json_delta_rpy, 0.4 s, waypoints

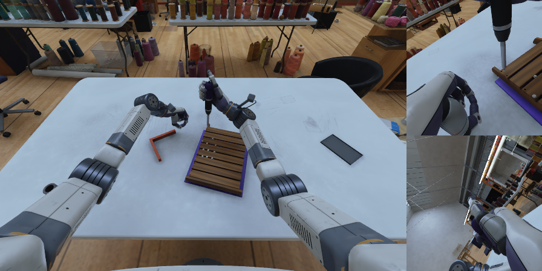R 684 28 265, -19 94 30, 97 13 22, 0, tips 65 97 77, 21 43 83, 5 41 79, -11 39 75, -29 45 71. L 692 93 54, -17 -30 -94, -87 50 0, 0, tips 18 -41 106, 20 -52 107, 7 -45 62, -10 -43 56, -22 -42 51. Base. Head 0 49. Camera 128 0 647, 65 0 -76, 0 -100 0

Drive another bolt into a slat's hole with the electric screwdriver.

{"right": {"position": {"x": 7.7, "y": 0.7, "z": 0.1}, "rotation": {"roll": -0.4, "pitch": 0.0, "yaw": -0.2}, "thumb": {"thumb_x": -0.8, "thumb_y": -1.1, "thumb_z": 2.2}, "index": {"index_x": 0.1, "index_y": -1.0, "index_z": -4.2}, "middle": {"middle_x": 0.0, "middle_y": 0.5, "middle_z": -5.6}, "ring": {"ring_x": -0.1, "ring_y": 1.2, "ring_z": -5.7}, "little": {"little_x": -0.1, "little_y": -0.1, "little_z": -1.7}}, "left": {"position": {"x": -0.4, "y": 0.0, "z": 0.3}, "thumb": {"thumb_x": 0.8, "thumb_y": -4.9, "thumb_z": -2.5}, "index": {"index_x": 0.5, "index_y": 4.7, "index_z": -2.4}, "middle": {"middle_x": 0.0, "middle_y": 0.0, "middle_z": -0.1}, "ring": {"ring_x": -0.1, "ring_y": 0.4, "ring_z": 0.0}, "little": {"little_x": 0.4, "little_y": 0.3, "little_z": 0.3}}, "base": {"forward": 0.0, "left": 0.2, "turn_left": 0.0}, "head": {"pan": 0.1, "tilt": 0.0}}
